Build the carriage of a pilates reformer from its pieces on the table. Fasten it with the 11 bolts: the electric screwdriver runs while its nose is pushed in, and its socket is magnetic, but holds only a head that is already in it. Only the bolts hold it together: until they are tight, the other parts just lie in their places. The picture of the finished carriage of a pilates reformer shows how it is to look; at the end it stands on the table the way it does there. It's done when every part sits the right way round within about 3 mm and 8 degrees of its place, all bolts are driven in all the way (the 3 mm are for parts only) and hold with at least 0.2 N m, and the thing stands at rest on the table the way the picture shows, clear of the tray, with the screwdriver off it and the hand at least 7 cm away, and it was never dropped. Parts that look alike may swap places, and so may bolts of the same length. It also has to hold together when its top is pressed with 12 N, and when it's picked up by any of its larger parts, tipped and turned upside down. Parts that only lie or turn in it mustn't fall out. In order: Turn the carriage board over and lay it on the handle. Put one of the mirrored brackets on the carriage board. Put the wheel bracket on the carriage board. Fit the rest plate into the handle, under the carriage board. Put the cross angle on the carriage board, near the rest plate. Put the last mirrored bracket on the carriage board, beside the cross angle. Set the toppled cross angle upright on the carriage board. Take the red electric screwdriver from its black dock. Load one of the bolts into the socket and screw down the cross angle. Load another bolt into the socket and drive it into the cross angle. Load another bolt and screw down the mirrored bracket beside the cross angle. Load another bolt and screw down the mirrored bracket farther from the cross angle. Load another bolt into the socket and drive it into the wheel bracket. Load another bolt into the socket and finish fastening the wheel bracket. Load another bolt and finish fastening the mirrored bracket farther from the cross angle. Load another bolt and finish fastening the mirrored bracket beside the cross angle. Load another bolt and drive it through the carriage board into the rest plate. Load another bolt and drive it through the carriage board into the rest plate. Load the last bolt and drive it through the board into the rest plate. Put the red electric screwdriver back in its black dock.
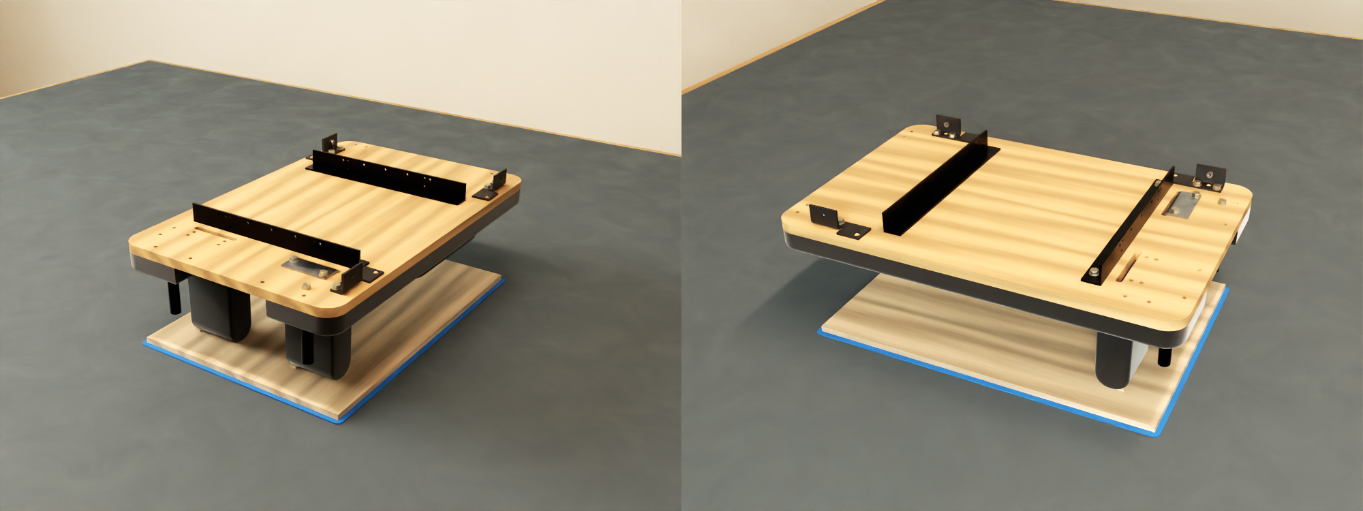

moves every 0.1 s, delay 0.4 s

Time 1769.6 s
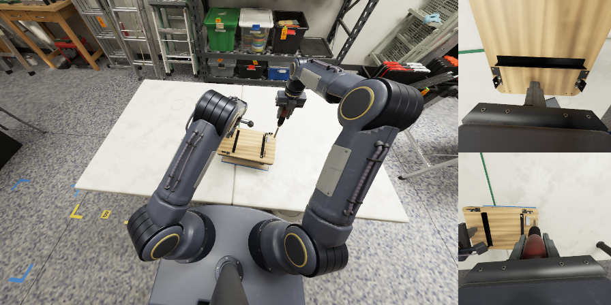C558 R564632376500600501599500490034e569550301 L498673378480598506473501404000e493567314

hold
hold
hold
hold
hold
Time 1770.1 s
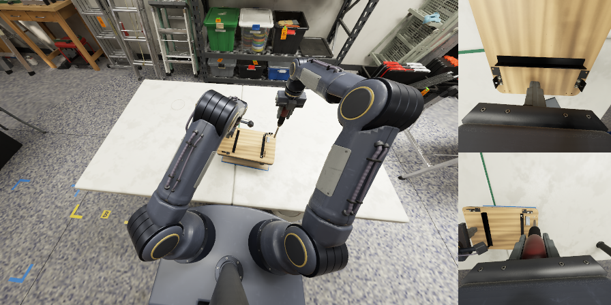C558 R564632376500600501599500490034e569550301 L498673378480598506473501404000e493567314

hold
hold
hold
hold
hold
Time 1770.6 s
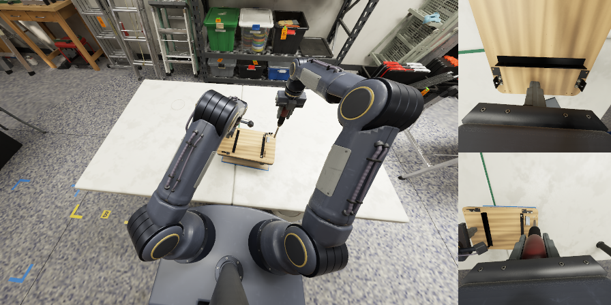C558 R564632376500600501599500490034e569550301 L498673378480598506473501404000e493567314

hold
hold
hold
hold
hold
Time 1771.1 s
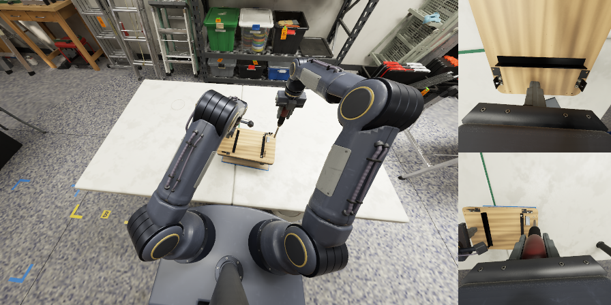C558 R564632376500600501599500490034e569550301 L498673378480598506473501404000e493567314

hold
hold
hold
hold
hold
